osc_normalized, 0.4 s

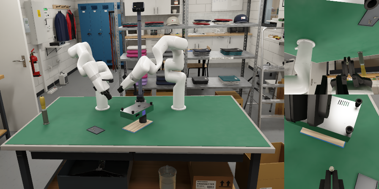R 388 -191 223, 12 54 -83, 97 -24 -2, 2. L 390 -94 277, -35 -66 -66, 88 -47 0, 13. Camera 2058 201 797, -94 -8 -32, -8 100 -3

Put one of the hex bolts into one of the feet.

[-0.002, 0.144, 0.007, 0.048, -0.018, 0.054, 1.00, 0.036, -0.094, -0.057, -0.176, 0.070, 0.365, 0.71]
